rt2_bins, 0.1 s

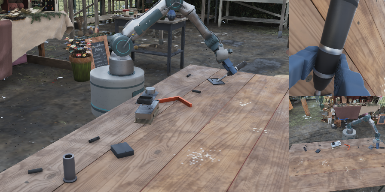R 634 386 66, 70 -12 -70, 39 -76 52, 30. Base. Camera 1203 -1803 703, -46 82 -34, 87 49 1

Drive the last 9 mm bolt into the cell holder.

0 126 126 128 128 128 128 255 128 128 128
